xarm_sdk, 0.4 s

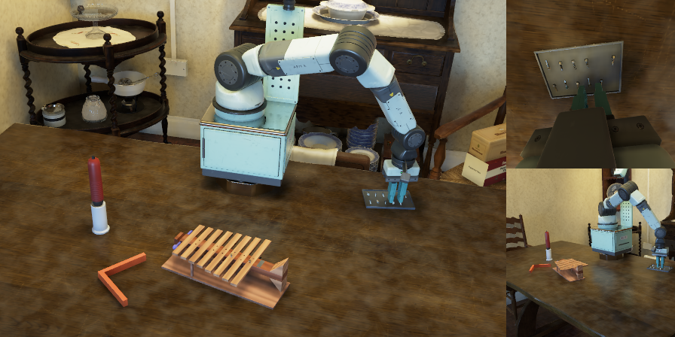R 26 463 32, -6 -1 -100, -28 96 1, 18. Camera 1684 339 1072, -84 -16 -51, -21 98 4
arm.set_servo_cartesian([25.6, 463.0, 31.7, 179.6, -3.3, -163.8])
arm.set_gripper_position(163)

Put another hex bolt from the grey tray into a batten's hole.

arm.set_servo_cartesian([25.6, 462.8, 25.9, 179.6, -3.3, -165.5])
arm.set_gripper_position(107)
